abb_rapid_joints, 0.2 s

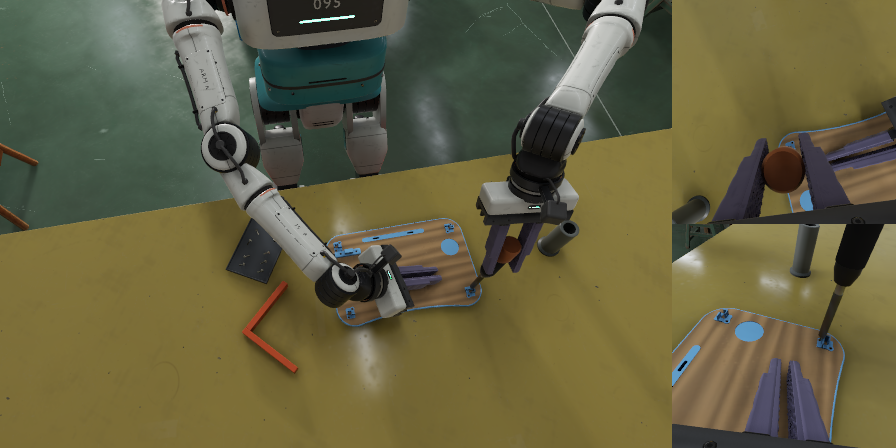R joints 68 -4 -79 30 -55 63 -87, 552 154 27, -14 80 -58, 99 17 0, 8. L joints 110 42 -108 89 -88 70 -138, 598 233 184, 35 -4 -94, -9 -100 1, 35. Torso joints 299. Base. Camera 806 -93 871, -43 7 -90, 16 99 0
T_ROB_R: MoveAbsJ [68.0,-3.6,-79.5,30.4,-54.9,62.7,-86.6], vmax, fine, tool0;
T_ROB_R: g_MoveTo 8.3;
T_ROB_L: MoveAbsJ [110.2,42.3,-108.2,89.1,-88.4,70.3,-138.5], vmax, fine, tool0;
T_ROB_L: g_MoveTo 34.7;
Set_torso [299.0];
Set_base [0.0,0.0,0.0];

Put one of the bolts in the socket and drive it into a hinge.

T_ROB_R: MoveAbsJ [68.0,-3.7,-79.6,30.2,-55.1,62.7,-86.6], vmax, fine, tool0;
T_ROB_R: g_MoveTo 9.2;
T_ROB_L: MoveAbsJ [110.0,42.4,-108.2,89.2,-88.6,70.1,-138.4], vmax, fine, tool0;
T_ROB_L: g_MoveTo 24.7;
Set_base [0.0,0.1,0.0];
